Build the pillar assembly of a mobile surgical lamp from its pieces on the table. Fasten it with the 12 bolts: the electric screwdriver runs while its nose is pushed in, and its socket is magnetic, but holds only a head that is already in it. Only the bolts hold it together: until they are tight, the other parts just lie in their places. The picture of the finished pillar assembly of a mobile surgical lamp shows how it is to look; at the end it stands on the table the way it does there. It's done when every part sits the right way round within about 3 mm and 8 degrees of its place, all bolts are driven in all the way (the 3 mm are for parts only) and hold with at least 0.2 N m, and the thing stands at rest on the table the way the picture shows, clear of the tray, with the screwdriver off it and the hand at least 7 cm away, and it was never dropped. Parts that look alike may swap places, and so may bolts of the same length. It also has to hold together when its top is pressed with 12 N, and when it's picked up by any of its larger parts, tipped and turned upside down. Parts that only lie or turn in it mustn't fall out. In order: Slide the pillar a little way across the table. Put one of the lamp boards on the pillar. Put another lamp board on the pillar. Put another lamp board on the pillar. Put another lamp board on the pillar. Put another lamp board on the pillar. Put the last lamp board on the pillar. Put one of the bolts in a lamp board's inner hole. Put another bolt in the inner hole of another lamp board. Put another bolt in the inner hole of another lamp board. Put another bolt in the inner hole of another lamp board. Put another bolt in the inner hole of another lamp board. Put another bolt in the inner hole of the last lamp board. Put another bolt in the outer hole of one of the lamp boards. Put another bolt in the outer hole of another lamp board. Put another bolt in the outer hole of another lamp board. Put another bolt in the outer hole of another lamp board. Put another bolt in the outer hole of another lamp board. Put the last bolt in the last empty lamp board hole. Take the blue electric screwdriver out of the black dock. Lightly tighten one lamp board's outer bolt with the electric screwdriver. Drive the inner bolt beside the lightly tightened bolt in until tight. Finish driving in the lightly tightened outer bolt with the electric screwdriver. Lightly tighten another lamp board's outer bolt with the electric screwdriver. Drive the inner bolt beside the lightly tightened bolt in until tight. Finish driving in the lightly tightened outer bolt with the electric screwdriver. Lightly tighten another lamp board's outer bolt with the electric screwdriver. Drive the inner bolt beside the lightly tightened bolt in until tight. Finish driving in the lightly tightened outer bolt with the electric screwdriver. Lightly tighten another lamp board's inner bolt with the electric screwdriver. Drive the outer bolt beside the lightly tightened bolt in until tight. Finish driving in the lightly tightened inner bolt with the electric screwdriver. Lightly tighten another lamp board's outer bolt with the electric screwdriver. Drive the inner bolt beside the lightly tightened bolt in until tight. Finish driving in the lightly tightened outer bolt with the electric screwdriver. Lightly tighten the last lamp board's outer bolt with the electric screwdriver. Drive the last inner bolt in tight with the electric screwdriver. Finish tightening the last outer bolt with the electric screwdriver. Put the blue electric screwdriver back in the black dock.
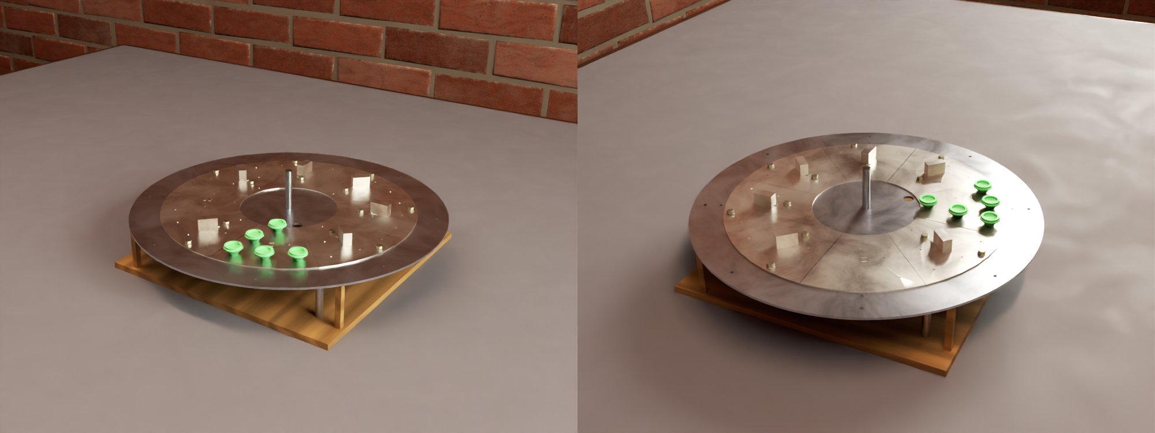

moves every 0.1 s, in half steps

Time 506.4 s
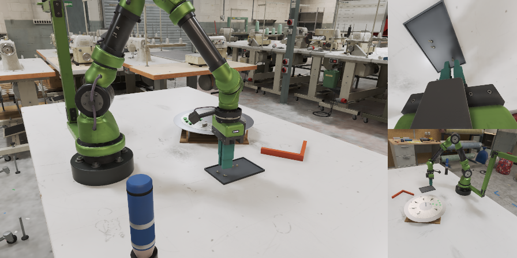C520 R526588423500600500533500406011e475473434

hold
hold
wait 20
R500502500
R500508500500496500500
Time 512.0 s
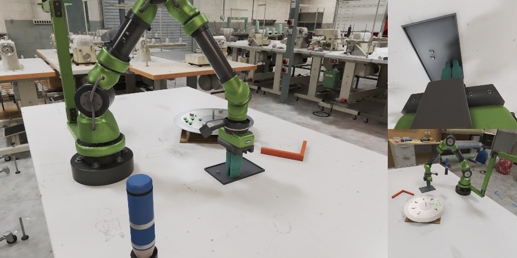C520 R532596425500600500553500415006e484478433

R500502500500500500514
R500500500500500500507
R500500500
hold
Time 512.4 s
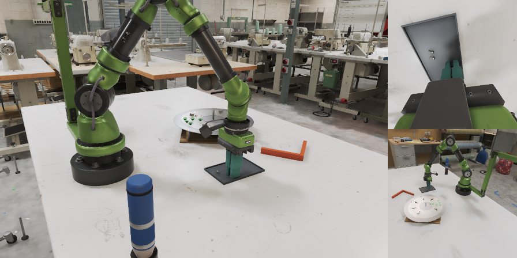C520 R532596425500600500553500415015e484478433

hold
hold
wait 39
R500498500
R500494500
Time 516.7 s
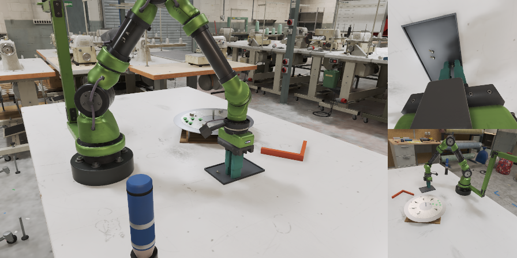C520 R532596425500600500553500415013e484478433

R500490500
R502486499499500498500
R501482497496500495500
R500478496494502492500
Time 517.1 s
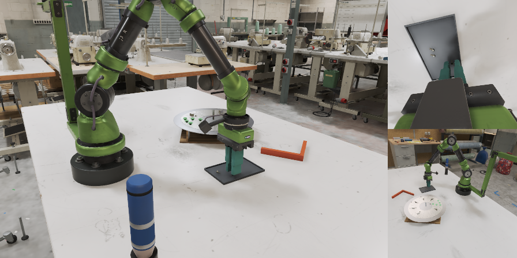C520 R532592425502600498553497415013e481477434

R505474496490502485500
R506472495489502478500
R508472498489502472500
R512476501491502469500
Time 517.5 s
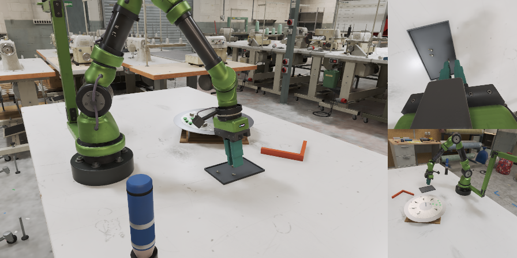C520 R534586424520598490550481415013e473472436

R513484505496500469500
R513494505500498469500
R512500503502496468500
R511502499503496470500
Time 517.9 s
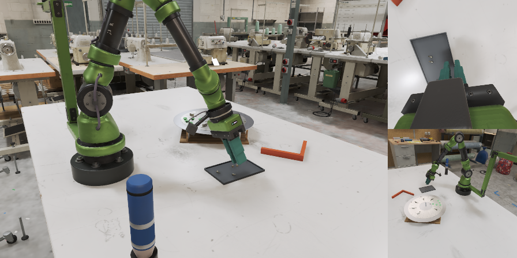C520 R537585424543590490545470416013e468470437

R510504497502496472500
R508504494505496473500
R506504495507496474500
R505500496513496476500
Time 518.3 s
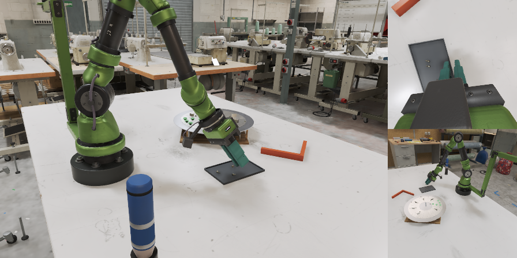C520 R538586423560580496541465416013e469471433

R504496503518496478500
R503496505523494480500
R501498506528492484500
R496500506530492490500
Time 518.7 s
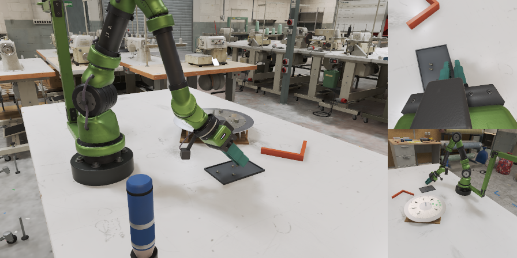C520 R538585424570570513541475412013e471472424

R490504507532490493500
R486506507531490496500e518516460
R483508506529490499500e520516472
R484506503523492502500
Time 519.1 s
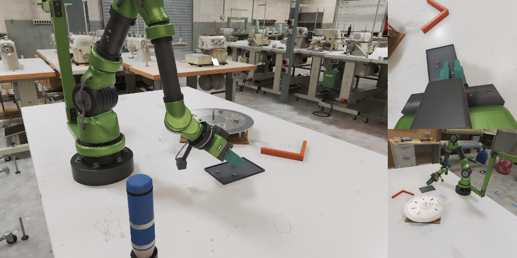C520 R535587426570564533547494412013e475475415

R487506502516496501500e515510486
R492504502509498500500
R496502502504498500500
hold
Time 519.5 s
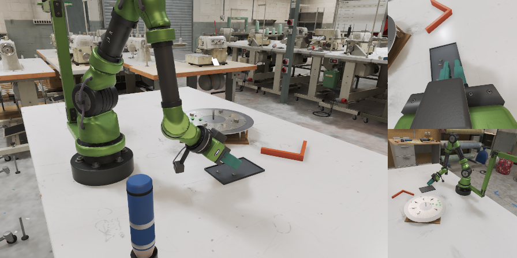C520 R534587426569562538548500412013e477476413

hold
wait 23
R500502500
R502508499e512506507
R503514501
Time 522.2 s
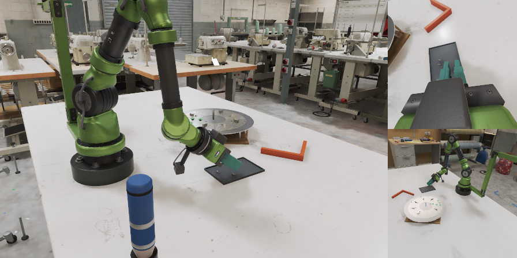C520 R534588426569562538548500412013e478477413

R503520501e526514503
R502522499
R502518499e524514504
R500512500
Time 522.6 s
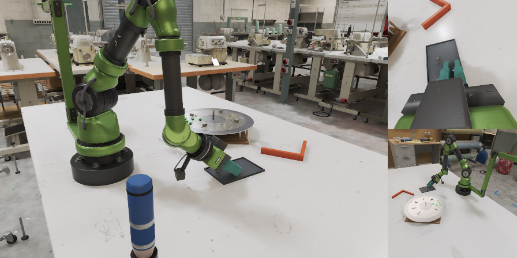C520 R534592426569562538548500412013e483480414

R501508502e514506511
R500504500
R500502500
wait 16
R500500500500500500487
hold
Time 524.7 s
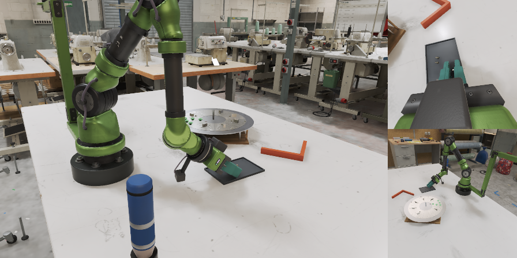C520 R534593426569562538548500412013e485481415

hold
hold
hold
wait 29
R500496500
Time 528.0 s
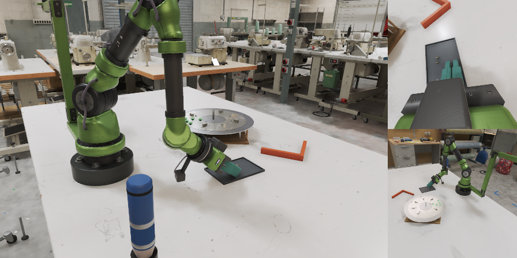C520 R534593426569562538548500412006e485481415

R500492500
R500486500
R501480502
R504476509496502500500
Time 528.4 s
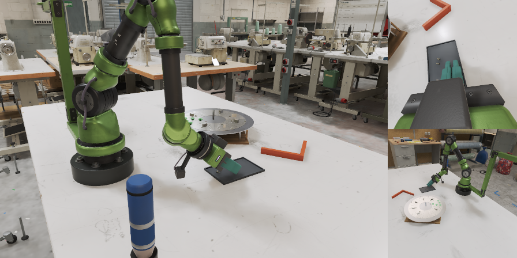C520 R534590426569562538548500412006e482479416

R511474517490502503500
R516474532484502503500
R518476545478504506500
R512480556478506509500
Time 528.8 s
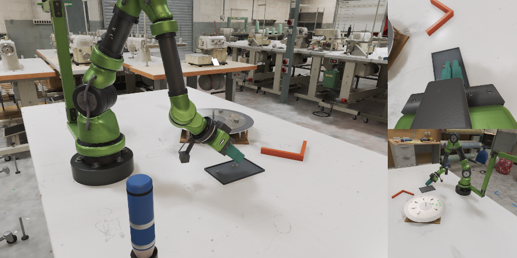C520 R538585433568568529546491412006e474473425

R504482563480504510500
R494482565482502513500
R490484565486502516500
R483486562489500519500
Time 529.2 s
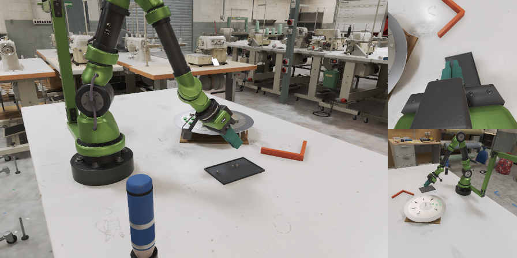C520 R537581447561577517545484412006e464469435

R479488557491500522500
R473488549492502524500
R472486543490502525500
R472484538490502525500
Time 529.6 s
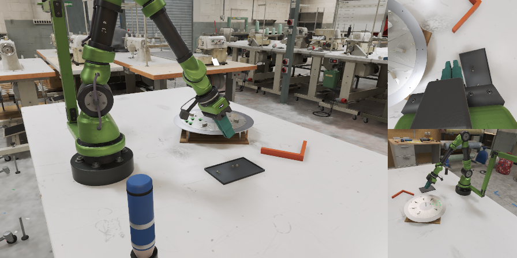C520 R532578458547588511547486413006e458467437

R472484538490504525500
R469488542489504528500
R467492547490504529500
R467500556491502531500
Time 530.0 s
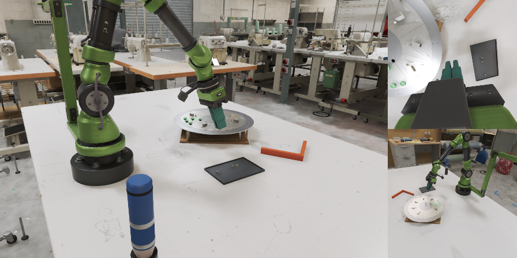C520 R525575467529596503548488413006e458468439

R468506562493502532500
R468512562495502531500
R471514559501500529500
R479512544502500521500
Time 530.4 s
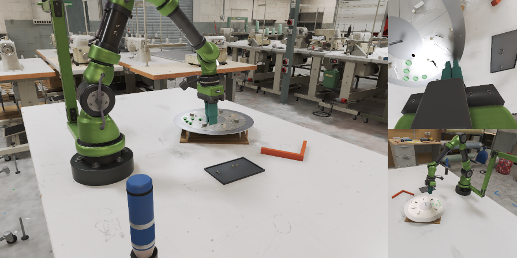C520 R519577480506600499549497413006e466471445

R487508529502500513500
R494504514501498506500
hold
hold
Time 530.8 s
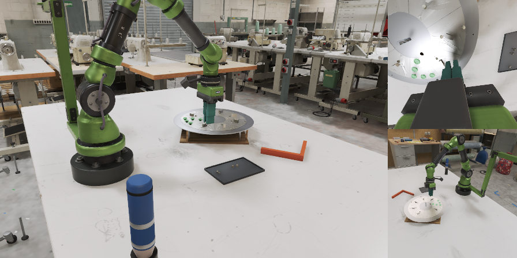C520 R517578484499600500549500413006e469472447

hold
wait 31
R500502500
R497506499
R497512499
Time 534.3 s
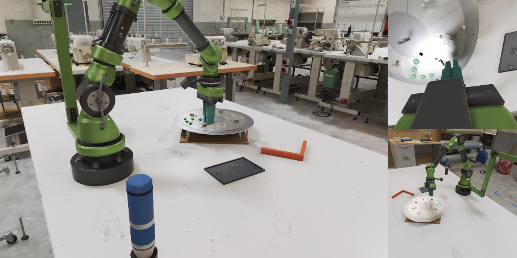C520 R516579484500600500549500413006e469472447

R499516498
R499514498
R499510498
R500506500
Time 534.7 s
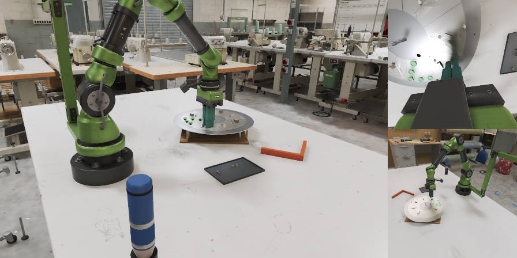C520 R516582484499600500549500413006e470473448

hold
hold
R500500500
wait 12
R498502501
R498506501
R500506500
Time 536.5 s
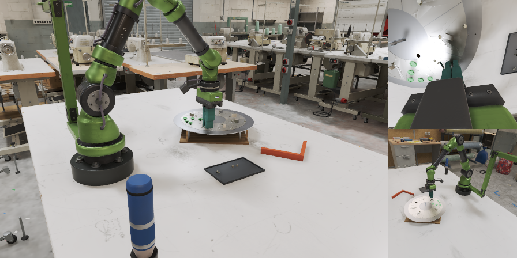C520 R516583484500600500549500413006e471473448

R500504500
R499502498
R497502499
hold
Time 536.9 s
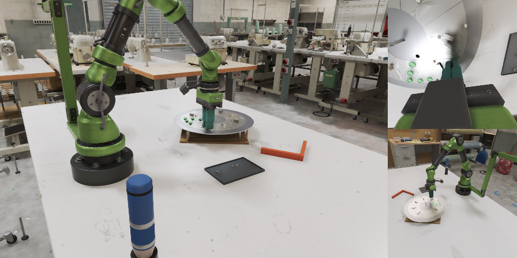C520 R516583484500600500549500413006e471474448

R500502500
R501504502
hold
hold
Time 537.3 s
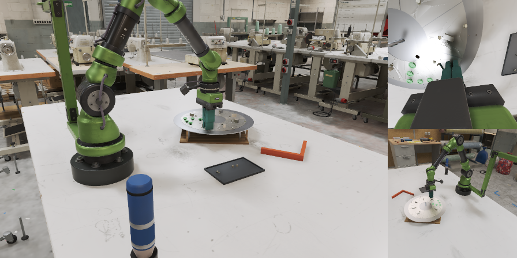C520 R516584484500600500549500413006e471474449

hold
hold
hold
hold
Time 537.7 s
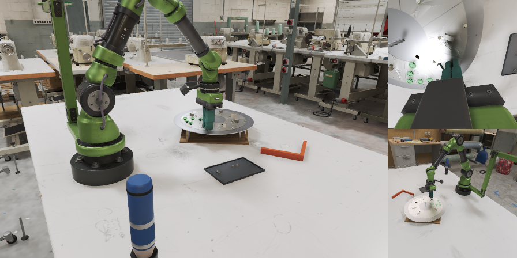C520 R516584484500600500549500413006e471474449

hold
hold
R500500500500502500514
R501500502500502500507
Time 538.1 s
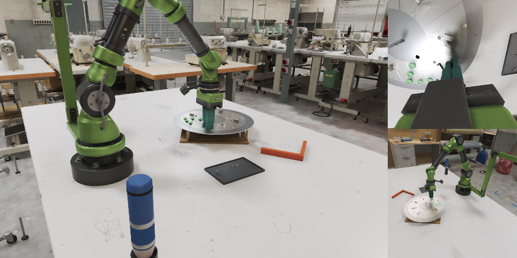C520 R516584484500600500549500413006e471474449

hold
R500500500
hold
hold
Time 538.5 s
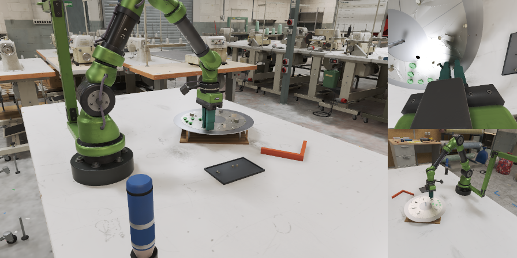C520 R516584484500600500549500413013e471474449

R500500500
hold
hold
hold
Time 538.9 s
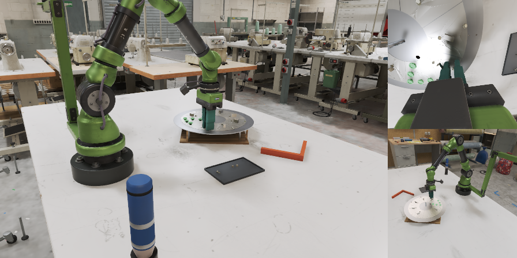C520 R516584484500600500549500413013e471474449

hold
hold
hold
hold
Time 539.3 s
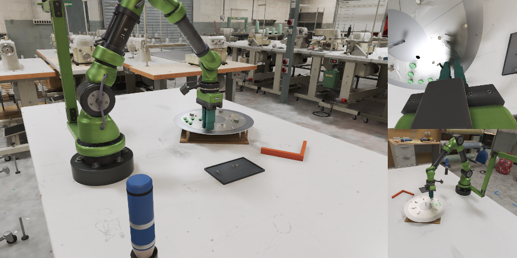C520 R516584484500600500549500413013e471474449

hold
hold
hold
hold
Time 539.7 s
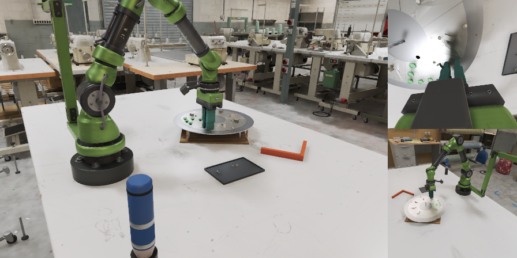C520 R516584484500600500549500413013e471474449

hold
hold
hold
hold
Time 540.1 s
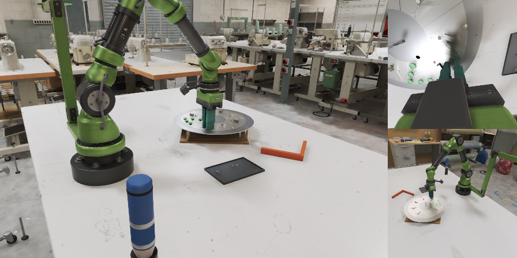C520 R516584484500600500549500413013e471474449

hold
hold
hold
hold
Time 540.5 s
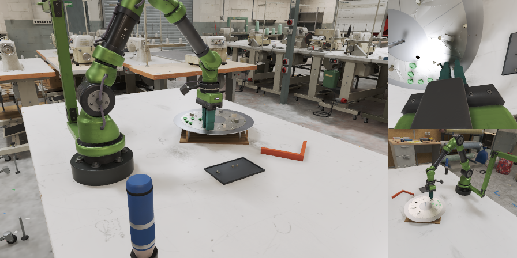C520 R516584484500600500549500413013e471474449

hold
hold
hold
hold
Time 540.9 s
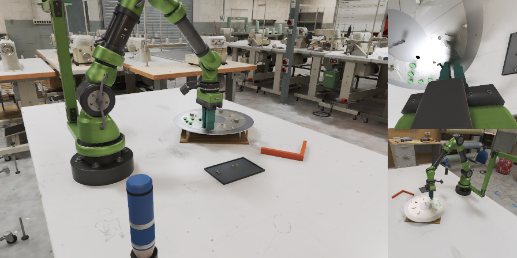C520 R516584484500600500549500413013e471474449

hold
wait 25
R500498500
R500496500
R499490498
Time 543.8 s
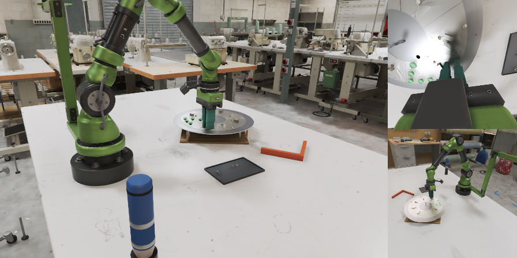C520 R516583484500600500549500413013e471474449

R499482498
R502476495500502500500
R505474487500506500500
R506474472502514499503
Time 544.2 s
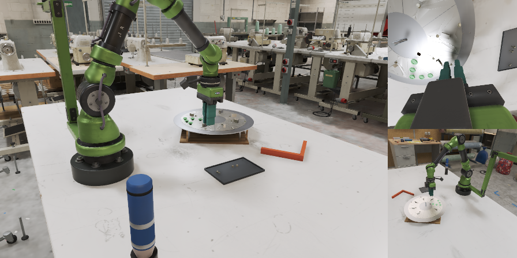C520 R517578482500600500546500411013e468472447

R508478458502522499500
R512488443500528500500
R514496433501532502500
R514504429501536502503
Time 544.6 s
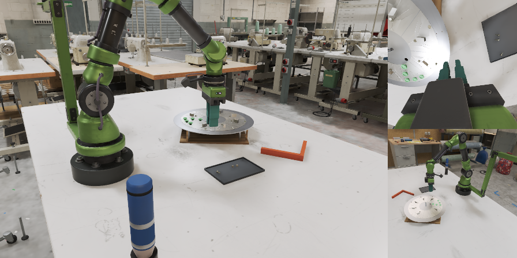C520 R519575469500600501525501403016e465470442

R511514428501536502496
R511520428499536503500
R510524426498536501500
R510524424498536501506
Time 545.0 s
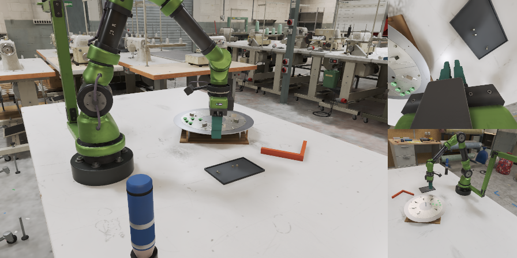C520 R521580453499600501498501400012e466470439

R511524423500536500500
R510522424500536500500
R508520425497536499500
R507520432497534499500
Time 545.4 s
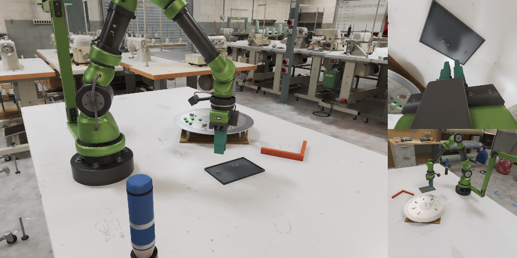C520 R523584438499600501474501404012e470471436

R502520441499528498500
R501518453499522498500
R499512467497514499500
R500506482498508501500
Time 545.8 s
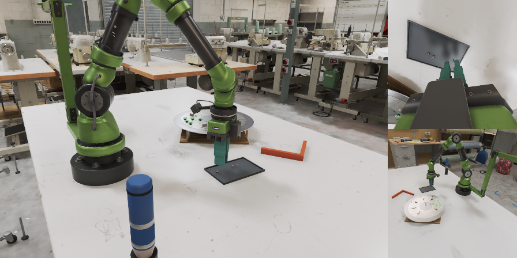C520 R523588427500600500457500410012e473472434

R501502493
hold
R500500500
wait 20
R500502500
R500508500500496500500
